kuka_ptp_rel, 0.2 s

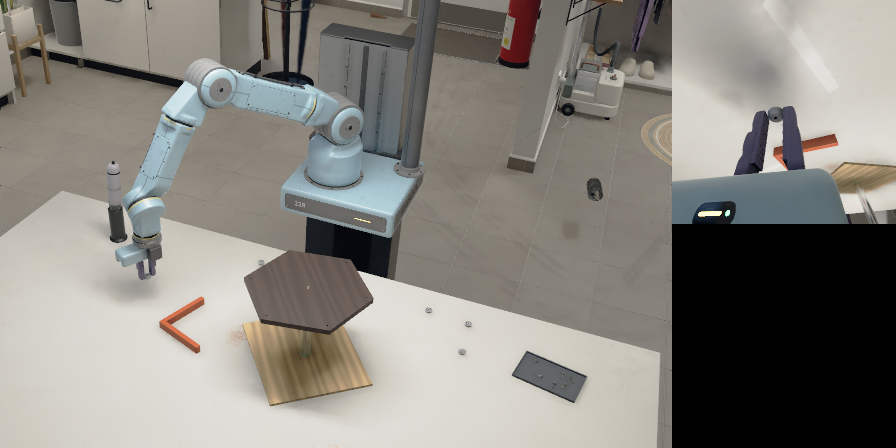R joints 35 59 5 90 -18 35 -95, 539 -301 59, 0 0 -100, -87 49 0, 18. Torso joints 585. Base. Camera 1853 623 1266, -79 -27 -56, -36 93 6

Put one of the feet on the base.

PTP_REL {A1 -3.34, A2 -2.77, A3 0.04, A4 -0.01, A5 -0.06, A6 3.20, A7 1.81}
GRIP(13.9)
